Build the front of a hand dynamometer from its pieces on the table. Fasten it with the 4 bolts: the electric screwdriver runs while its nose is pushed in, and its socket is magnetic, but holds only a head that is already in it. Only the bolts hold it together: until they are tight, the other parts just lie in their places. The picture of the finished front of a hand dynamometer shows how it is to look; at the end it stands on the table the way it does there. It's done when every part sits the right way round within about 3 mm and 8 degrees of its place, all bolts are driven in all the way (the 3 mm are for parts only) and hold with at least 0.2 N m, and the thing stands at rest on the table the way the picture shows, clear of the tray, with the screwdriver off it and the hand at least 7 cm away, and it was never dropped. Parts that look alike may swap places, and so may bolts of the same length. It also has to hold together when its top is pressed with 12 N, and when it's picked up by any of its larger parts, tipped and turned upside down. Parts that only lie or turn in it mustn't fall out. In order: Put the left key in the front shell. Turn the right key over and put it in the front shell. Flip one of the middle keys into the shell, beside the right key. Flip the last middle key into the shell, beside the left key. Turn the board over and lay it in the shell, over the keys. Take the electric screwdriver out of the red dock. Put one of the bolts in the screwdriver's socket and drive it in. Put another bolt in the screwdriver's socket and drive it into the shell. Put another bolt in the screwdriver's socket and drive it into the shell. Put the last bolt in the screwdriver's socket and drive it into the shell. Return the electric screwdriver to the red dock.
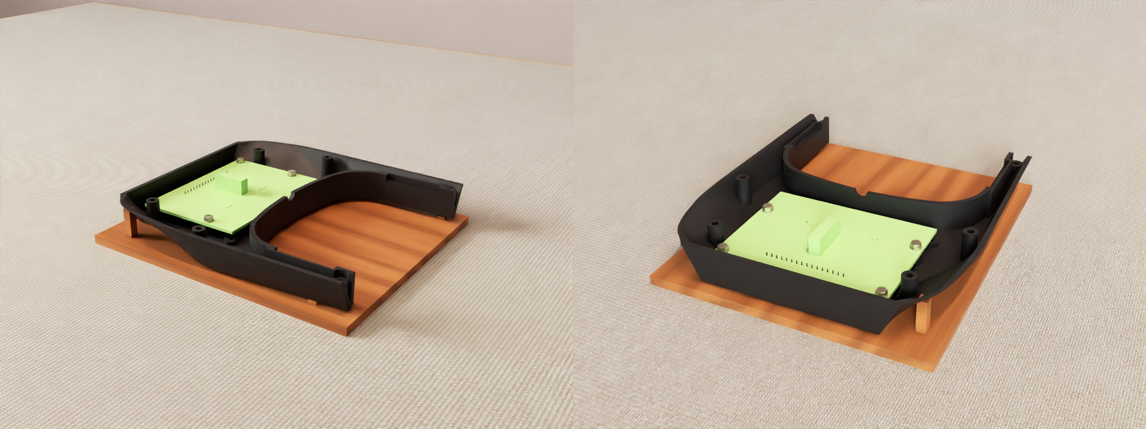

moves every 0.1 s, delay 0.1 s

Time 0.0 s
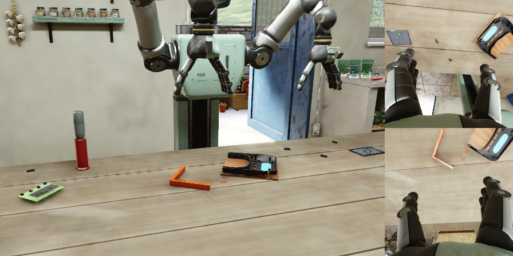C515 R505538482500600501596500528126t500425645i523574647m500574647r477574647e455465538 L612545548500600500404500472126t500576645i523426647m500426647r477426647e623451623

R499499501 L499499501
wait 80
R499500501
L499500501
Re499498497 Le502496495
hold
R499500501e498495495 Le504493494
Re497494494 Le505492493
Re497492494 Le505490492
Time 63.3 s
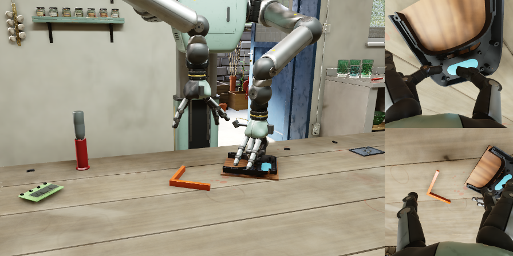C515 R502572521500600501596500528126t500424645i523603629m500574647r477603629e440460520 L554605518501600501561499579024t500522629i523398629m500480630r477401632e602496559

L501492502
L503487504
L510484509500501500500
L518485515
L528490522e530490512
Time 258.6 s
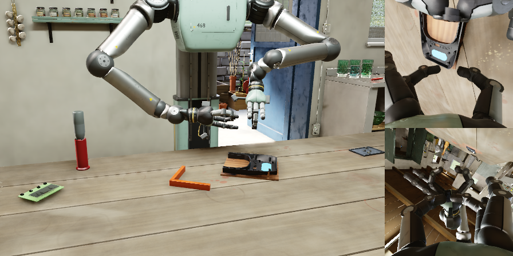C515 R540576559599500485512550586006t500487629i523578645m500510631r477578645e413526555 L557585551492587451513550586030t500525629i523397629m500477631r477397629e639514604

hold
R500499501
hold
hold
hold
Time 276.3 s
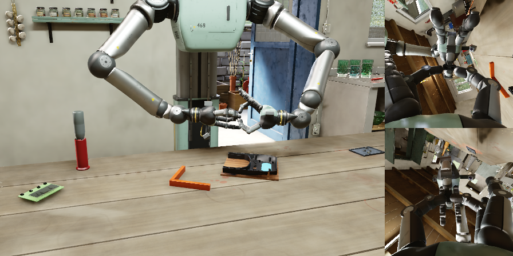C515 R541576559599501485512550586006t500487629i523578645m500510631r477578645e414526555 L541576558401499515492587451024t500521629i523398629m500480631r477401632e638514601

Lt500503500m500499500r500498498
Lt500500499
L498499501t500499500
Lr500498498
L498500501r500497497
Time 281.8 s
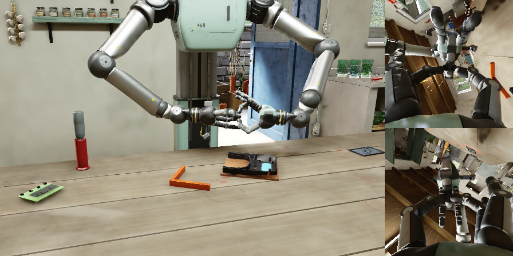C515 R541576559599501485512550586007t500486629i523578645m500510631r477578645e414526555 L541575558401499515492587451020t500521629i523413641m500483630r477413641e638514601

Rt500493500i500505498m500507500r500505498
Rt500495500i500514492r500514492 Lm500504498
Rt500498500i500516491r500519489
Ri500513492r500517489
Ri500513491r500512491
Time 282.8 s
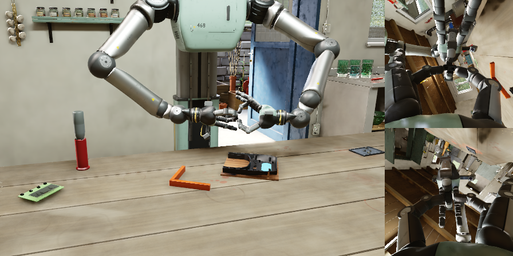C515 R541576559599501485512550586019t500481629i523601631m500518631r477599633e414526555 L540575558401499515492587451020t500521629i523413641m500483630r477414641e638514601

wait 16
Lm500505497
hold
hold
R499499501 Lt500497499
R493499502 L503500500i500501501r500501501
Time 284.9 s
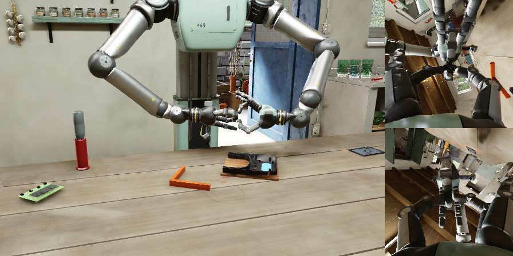C515 R541576559599501485512550586018t500481629i523600631m500517630r477598633e414526555 L541575558401499515492587451020t500521629i523413641m500483630r477414641e638514601

R485499503 L508500499500500499500i500502501r500502502
R472499505 L511500497502500497500r500503502
R461499507 L511501496505500495500i500501500
R453500506 L509503494508499493500i500502501
R450499501 L505504493510499490500i500502501r500501500
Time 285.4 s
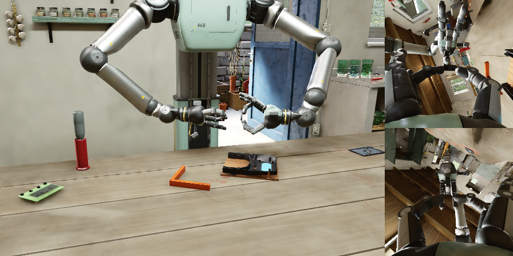C515 R528576560599501485512550586018t500481629i523600631m500517630r477598633e406521558 L545576557401504515497589456020t500521629i523415642m500484630r477417643e639512601

R455498490e477476505 L503504492511498488500i500503501r500501500
R461497478 L503505491512498488500
R468497466 L503505491512497488500
R471497459 L503504491511497488500
R472496456 L503505492511496487500
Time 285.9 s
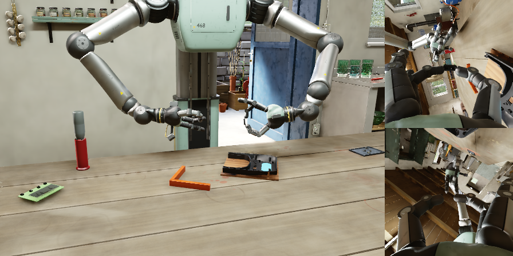C515 R507575552599501485512550586018t500481629i523600631m500517630r477598633e394509561 L547579552403520513516595474020t500521629i523418643m500484630r477418643e640509600

R473496456 L502505492511496487500
R474496457 L503504492512495488500
R474495457 L503504491511495488500
R477495461 L503505492511494488500
R481497469 L502505492511494488500
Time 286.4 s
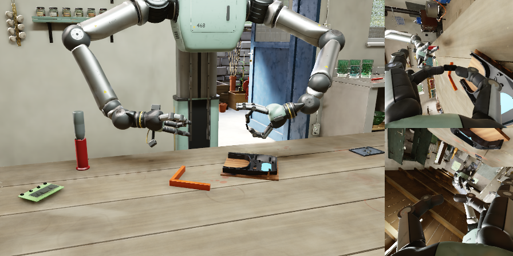C515 R491573525599501486512550586018t500481629i523600631m500517630r477598633e391503560 L549583546409541512541591499020t500521629i523418643m500484629r477418643e640506597

R488498481 L502505492510493488500
R494499491 L502504491510493488500
L503505492510492488500
R500499500 L503505491509492488500t500496498
L502505492509491489500
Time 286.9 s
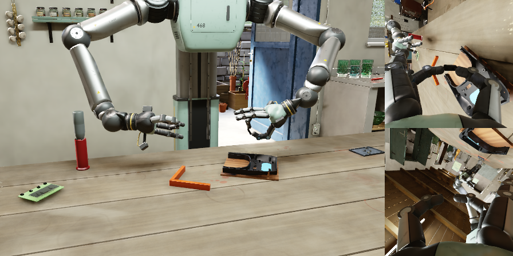C515 R487572517599501485512550586018t500481629i523600631m500517630r477598633e391503560 L550587541419558510558578523020t500521629i523418643m500484629r477418643e639505594

L502505492509491489500
L502505492509490489500
L503505492508490488500e494495489
L502505492508490488500
L502505492507490489500
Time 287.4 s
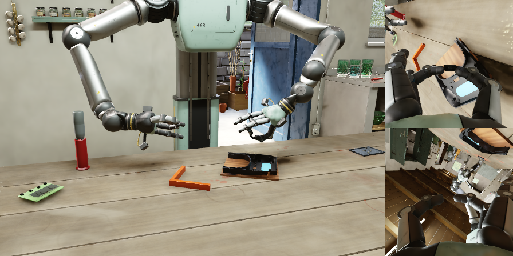C515 R487572517599501485512550586018t500481629i523600631m500517630r477598633e392503560 L552590536431572507567559546020t500521629i523418643m500484629r477418643e637503590

L502505492507489489500
L502505492507488489500m500504498
L502505492506488489500
L502505492505488489500
L503505491505488489500
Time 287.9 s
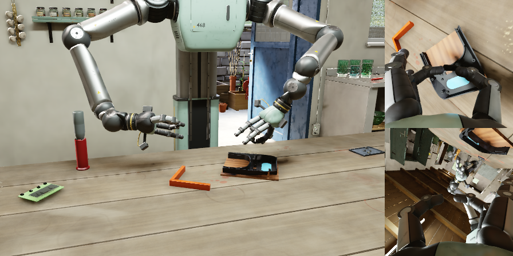C515 R487572517599501485512550586018t500481629i523600631m500517630r477598633e392503560 L553593532445583505565539565020t500521629i523418643m500484630r477418643e633503584

L502505491505488489500
L502505492505487489500
L502505492504487489500
L502505492503487490500
L503505493503487490500
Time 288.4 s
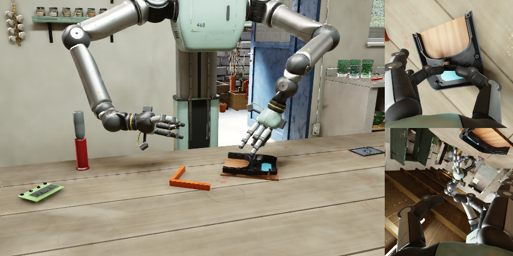C515 R487572517599501485512550586018t500481629i523600631m500517630r477598633e392503560 L554597526464593502551519584020t500521629i523418643m500484630r477418643e626503578

L503506492502486489500
L502505492502486490500e483498486
L502505492501487490500
L502505492501488491500
L501504495500490493500
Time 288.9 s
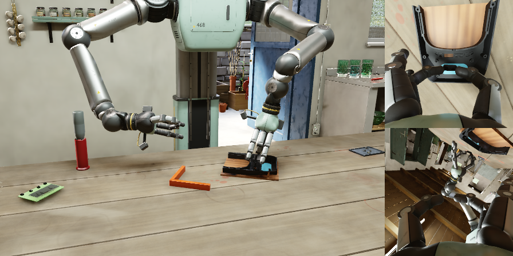C515 R487572517599501485512550586018t500481629i523600631m500517630r477598633e392503560 L556601521482598498531507595020t500521629i523418643m500484630r477418643e618503572

L501502498500493495500
L502501500
L501500501
hold
hold
hold
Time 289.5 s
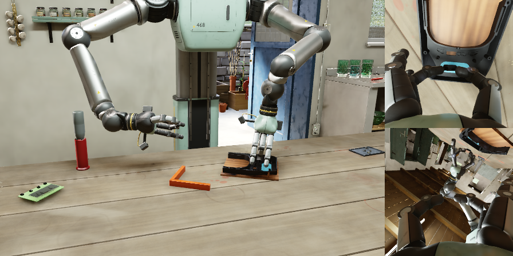C515 R487572517599501485512550586018t500481629i523600631m500517630r477598633e392503560 L557602519488599498523505597020t500521629i523418643m500484630r477418643e614504570

Lm500504499
hold
hold
Lt500496498m500505498
hold
hold
Lm500506497
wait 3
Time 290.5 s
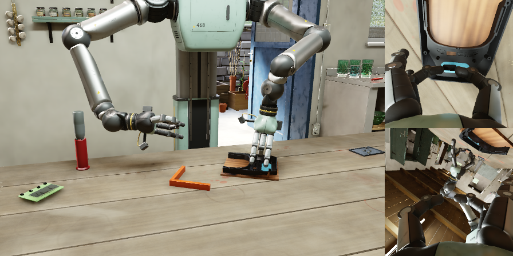C515 R487572517599501485512550586018t500481629i523600631m500517630r477598633e392503560 L556602519488599498523505597020t500521629i523418643m500483630r477418643e614504569

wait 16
L498502502i500499500r500499500
L494508502t500497499i500498499m500505498r500498499
L491514503i500497499r500497499
L491517503i500497498r500497498
L493517503499500500500i500496498m500504498r500496498
L498515502r500497498
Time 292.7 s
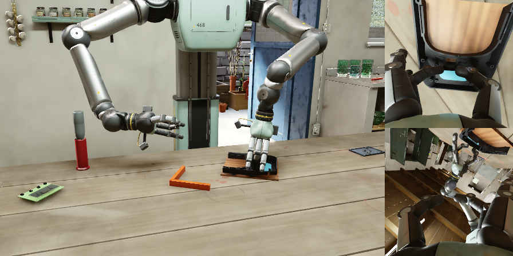C515 R487572517599501485512550586018t500481629i523600631m500517630r477598633e392503560 L553607520487599498523505597020t500521629i523415642m500483630r477415642e611507569

L500510501i500497498r500497498
L501506502i500498499
L500503501i500498499r500498499
L500502501i500498499
hold
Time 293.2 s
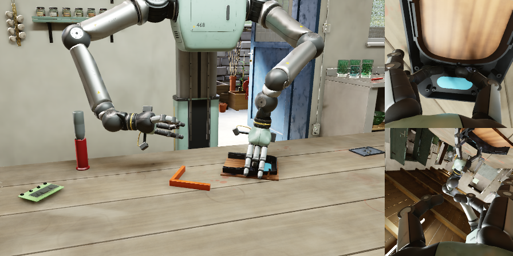C515 R487572517599501485512550586018t500481629i523600631m500517630r477598633e392503560 L552613520488599497523505597020t500521629i523411639m500483630r477412639e609510570

hold
Lr500499500
hold
Lt500498499
Lr500496497
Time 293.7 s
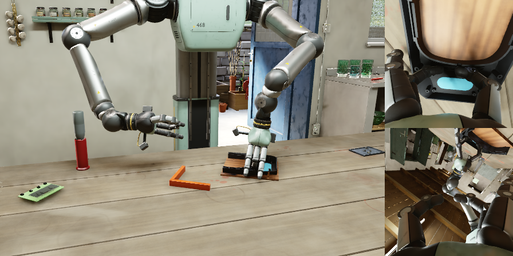C515 R487572517599501485512550586018t500481629i523600631m500517630r477598633e392503560 L552613520488599497523506597020t500521629i523410639m500483630r477409638e609510570

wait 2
L501499501i500499499
L502499501
hold
L501499502
hold
L501500502
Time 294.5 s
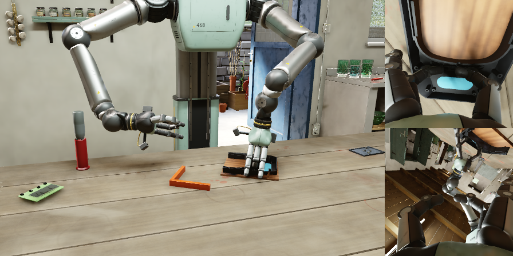C515 R487572517599501485512550586018t500481629i523600631m500517630r477598633e392503560 L553613520488599497523506597020t500521629i523409638m500483630r477406637e609510570

L501500502
L502500502
hold
hold
hold
L502499501500500499500
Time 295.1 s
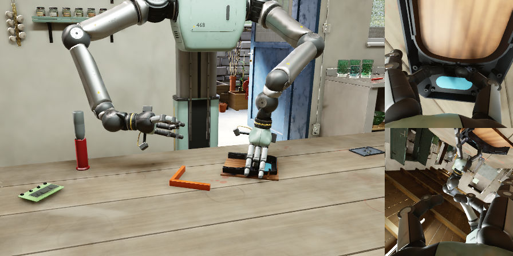C515 R487572517599501485512550586018t500481629i523600631m500517630r477598633e392503560 L553613521488599497523506597020t500521629i523409638m500483630r477406637e610510570

L502499501500500497500
L501500501500500496500
L500500501500501495500
L500500501500501494500
L500500501500500495500
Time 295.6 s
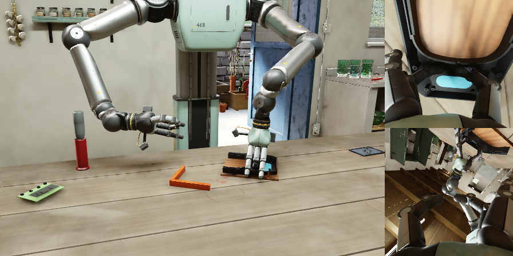C515 R487572517599501485512550586018t500481629i523600631m500517630r477598633e392503560 L553613520493600498524504597020t500521629i523409638m500483630r477406637e607510568

hold
hold
hold
hold
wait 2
Lm500504498
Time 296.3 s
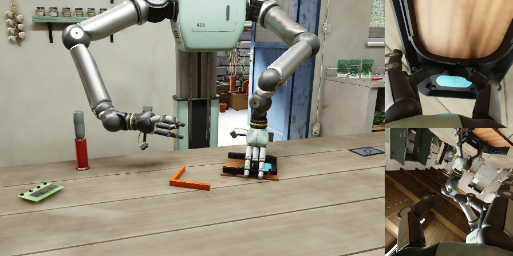C515 R487572517599501485512550586018t500481629i523600631m500517630r477598633e392503560 L553613520498600498524503597020t500521629i523409638m500483630r477406637e604509567

Lt500499500m500502500r500499499
Lt500501500m500499500r500499500
hold
Lt500502500r500499499
Lt500502500m500498500
Lt500504500m500497500
hold
Lt500503500
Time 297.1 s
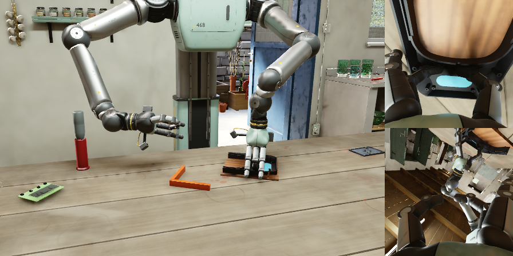C515 R487572517599501485512550586018t500481629i523600631m500517630r477598633e392503560 L553614520498600498524503597023t500522629i523409638m500481630r477406637e604509567

Lt500503501
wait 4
Lt500500501
L501498502
L501495502t500498500i500488491m500501500r500494495
L500495501t500494499m500504500r500491492
L499496500501500499500t500490499m500505500r500492493
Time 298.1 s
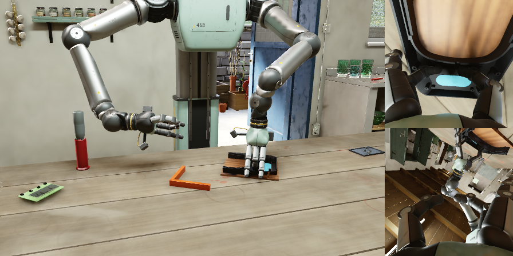C515 R487572517599501485512550586018t500481629i523600631m500517630r477598633e392503560 L553613521498600498524503597028t500525630i523407637m500480630r477406636e605509567

L499497501501499498500t500489499m500505500
L499498501501499498500m500505500
L500500500t500498500m500505500
L501502500501500499500t500499500
L501503501t500498500
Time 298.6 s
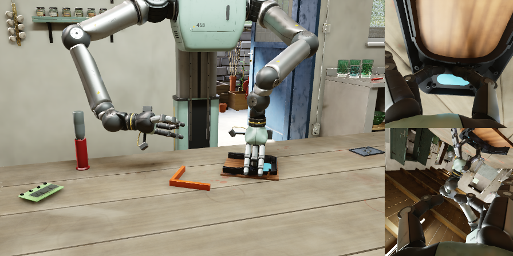C515 R486572517599501485512550586018t500481629i523600631m500517630r477598633e392503560 L553612520500600499523501597010t500515629i523398629m500486630r477398629e602509566

L500503502t500500499i500501501m500502499r500501501
L501502502t500499499i500505504m500503499r500503503
L501502501t500499499i500506505m500503499r500504504
L501501501i500506505r500506505
Lt500499500i500496497m500498501r500498498
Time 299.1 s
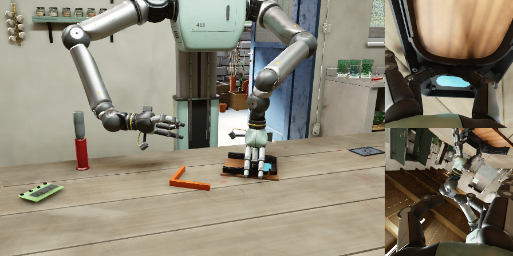C515 R487572517599501485512550586018t500481629i523600631m500517630r477598633e392503560 L553614520501600500523500597006t500514628i523401632m500490630r477400631e601509566

Lt500499501m500498501
hold
hold
Lr500499499
hold
Lt500502500m500498500
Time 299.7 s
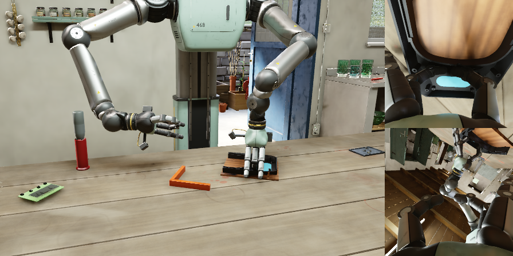C515 R487572517599501485512550586018t500481629i523600631m500517630r477598633e392503560 L553614520501600500523500597006t500513629i523398629m500489630r477398629e601509566

L500497501t500506500m500494500
L500494501t500512502m500491501
L501489501t500509500m500492500e503493497
L501485501t500505500m500495500
L501480501
L501476501
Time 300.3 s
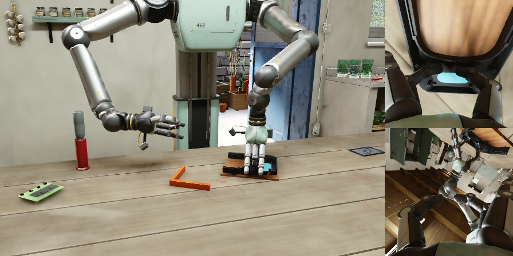C515 R487572517599501485512550586018t500481629i523600631m500517630r477598633e392503560 L553610520501600500523500597023t500522629i523397629m500481630r477398629e603507565

L501476501
L500479501e503485495
L500488501
hold
hold
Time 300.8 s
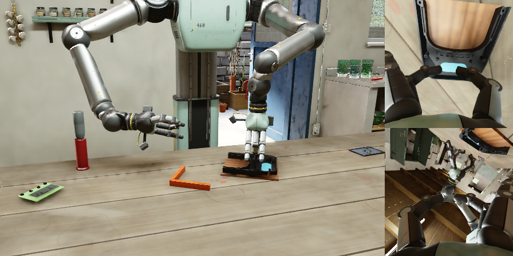C515 R487572517599501485512550586018t500481629i523600631m500517630r477598633e392503560 L553599520500600500523500597024t500522629i523397629m500480630r477398629e606501564

L500499501
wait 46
Rt500499500i500503497m500501501r500502498
Rt500491509i500498502m500509509r500497502
Rt500473517i500488508m500528517r500493505
Rt500457517i500479513m500544516r500486509
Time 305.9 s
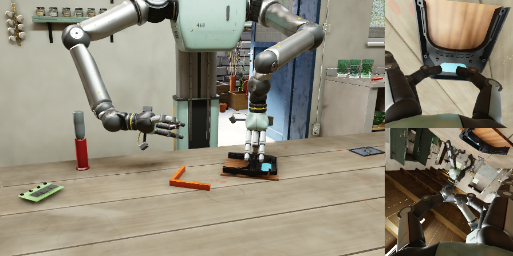C515 R487572517599501485512550586021t500480631i523600632m500519633r477596635e392503560 L553599520501600500523500597024t500522629i523397629m500480630r477398629e605501563

Rt500454509i500481512m500547508r500483509
Rt500465501i500484508m500532500r500488505
Rt500479497m500517497
Rt500490497m500506498
Rr500500498
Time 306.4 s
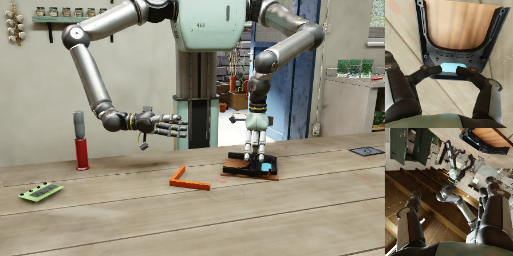C515 R487572517599501485512550586125t500429646i523576646m500571647r477574648e392503560 L553599520501600500523500597024t500522629i523397629m500480630r477398629e605501563

hold
hold
Rr500501500
hold
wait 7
R501499500501500502500t500504500i500497500m500496500r500496500
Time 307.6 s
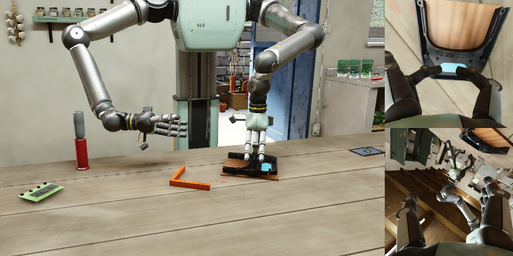C515 R487572517599501485512550586126t500424645i523574647m500574647r477575646e392503560 L553599520501600500523500597024t500522629i523397629m500480630r477398629e605501563

R502500498503500505500t500503501i500499500m500499501r500498501
R503502495506501509500t500506502i500498501m500497501r500497501
R503503493510501513500t500506502i500498501m500497501r500497501
R503504491512501517500i500497501
R504504490513502519500
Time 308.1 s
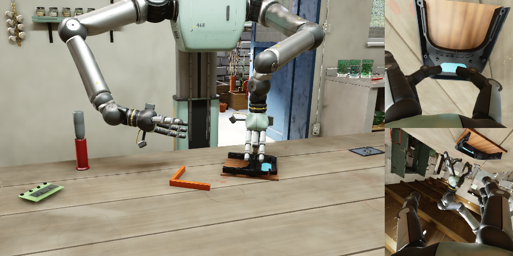C515 R488574514597517485506541591122t500430646i523571648m500570648r477570647e389496559 L553599520501600500523500597024t500522629i523397629m500480630r477398629e605501563

R504505490514503520500e497477494
R504505490513504520500i500499500r500499500
R504505490513505521500t500501500
R505506490513505521500t500501500
R503505489512505520500t500501500m500499500
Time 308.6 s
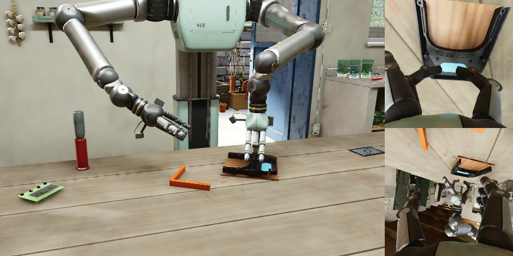C515 R489578508583555487502519598118t500433647i523569648m500568648r477568648e388486557 L553599520501600500523500597024t500522629i523397629m500480630r477398629e605501563

R499505489511506519500t500501500i500499500r500499500
R489505489509506518500t500501500
R478505488507506515500t500501500
R466506487506505512500t500495498i500501499m500502499r500502499
R458506487505504510500
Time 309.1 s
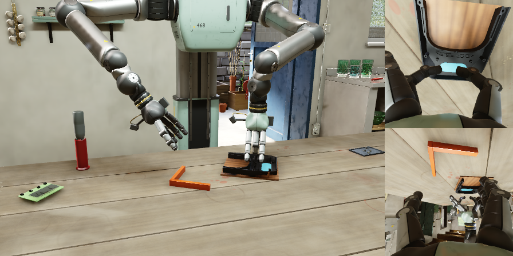C515 R484582502563577491509505599115t500435647i523568648m500567648r477567648e392482550 L553599520500600500523500597024t500522629i523397629m500480630r477398629e605501563

R455505486504504509500e499492499
R453506487504504510500i500501499
R454504487504504510500
R454504487504504509500
R454505487503504509500
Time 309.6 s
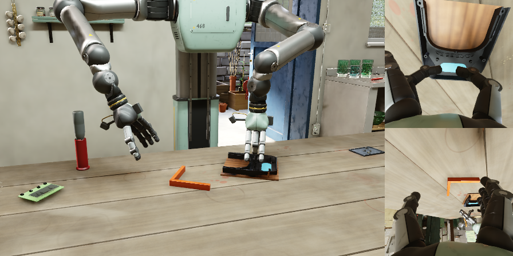C515 R457586493546589494517498599122t500430645i523569647m500569647r477569647e390478552 L553599520501600500523500597024t500522629i523397629m500480630r477398629e606501563

R454506487503504509500
R455505488503504509500
R455505488503504510500
R455505487503504510500
R455505487503505509500e512499486
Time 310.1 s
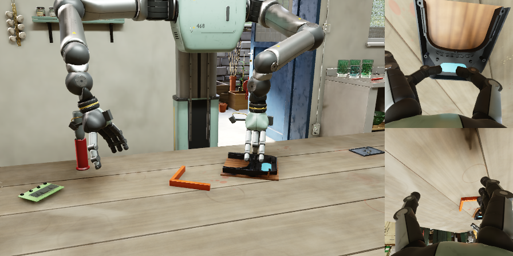C515 R434589487532595496524496597122t500430645i523569647m500569647r477569647e391478550 L553599520501600500523500597024t500522629i523397629m500480630r477398629e606501563

R455505487502505509500
R455506487502504510500
R454507488502504510500
R455505487502505510500
R456505487502505510500
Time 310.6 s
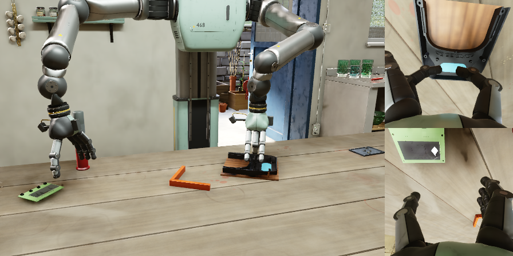C515 R406593478514599499534496594122t500430645i523569647m500569647r477569647e398479543 L553599520501600500523500597024t500522629i523397629m500480630r477398629e605501563

R459504488501504509500
R465503491501503507500
R475502494500503506500
R486501497
R495499500500501502500
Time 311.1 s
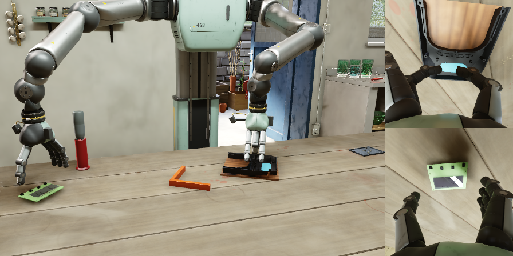C515 R387596472501600501540499592122t500430645i523569647m500569647r477569647e408485535 L553599520501600500523500597024t500522629i523397629m500480630r477398629e606501563

hold
hold
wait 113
Rt500501500i500499500r500499500
R501502503r500499500
R501507504t500505501i500498500m500499500r500498500
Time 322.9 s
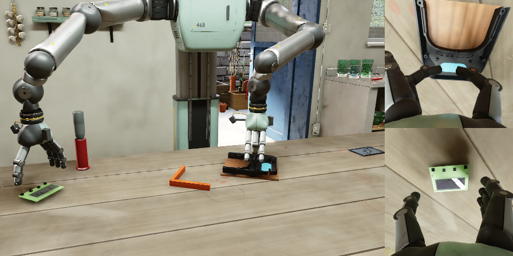C515 R386596472500600501541499591122t500430645i523569647m500569647r477569647e410486535 L553599520501600500523500597024t500522629i523397629m500480630r477398629e606501563

R501513505t500506502i500498501m500498501r500498501
R500517505i500498501r500498501
R500519504t500504501i500498501m500498501
R501519504m500498500e512519498
R501517504i500499500r500499500
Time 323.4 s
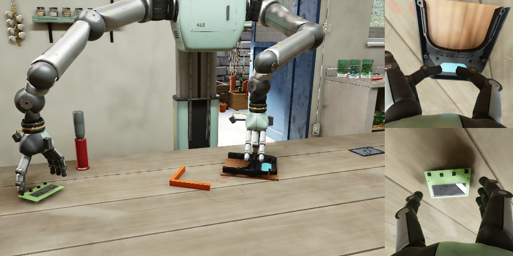C515 R386603473500600501541499591115t500435647i523566647m500568648r477567648e414493534 L553599520501600500523500597024t500522629i523397629m500480630r477398629e606501563

R501515503
R501510502t500501500i500499500r500499500
R502506502t500494498i500502499m500501499r500502499
R501502502t500494498r500502499
hold
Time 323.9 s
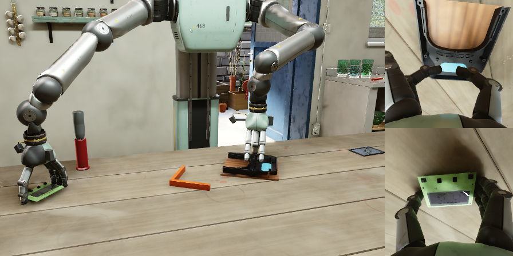C515 R386612473500600501541499591112t500437647i523565648m500566648r477565648e419501534 L553599520501600500523500597024t500522629i523397629m500480630r477398629e606501563

hold
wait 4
Rt500503500i500498500m500498500r500498500
Rt500502500i500499500m500499500r500499500
R500497503499501500500t500506501i500498500m500498500r500498500
Rt500509502i500496501m500497501r500497501
